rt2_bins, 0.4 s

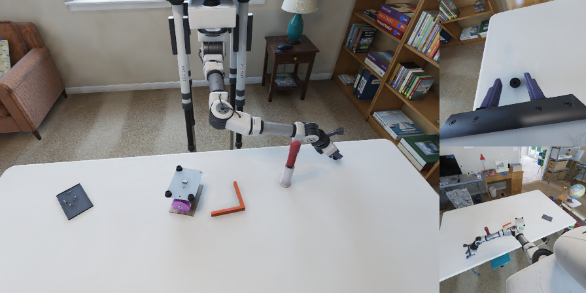R 625 513 44, -12 73 -67, 99 15 -1, 48. Base. Camera 1388 -73 851, -72 6 -69, 9 100 -1

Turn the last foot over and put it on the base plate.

0 128 128 126 128 128 128 175 128 128 128
